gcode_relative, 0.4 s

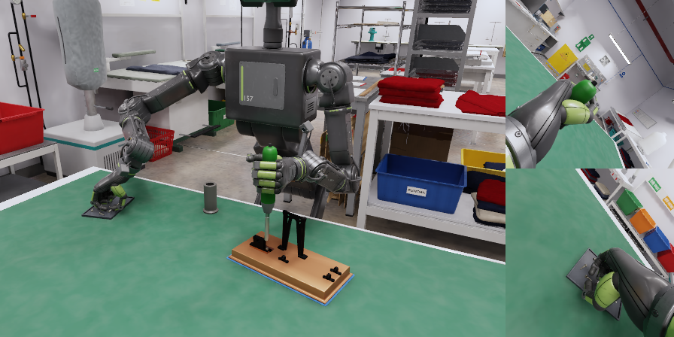R 499 -308 3, 0 0 -100, 44 -90 0, 3, tips 17 33 107, 19 60 108, 6 43 74, -10 40 66, -21 39 60. L 546 171 252, 59 -80 9, -79 -60 -14, 0, tips 36 -62 103, 20 -36 71, 5 -35 70, -9 -30 67, -21 -29 65. Base. Camera 1270 567 562, -83 -42 -36, -46 89 1

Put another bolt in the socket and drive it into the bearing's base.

T1 G91 G1 X0.9 Y-0.1 Z-2.3
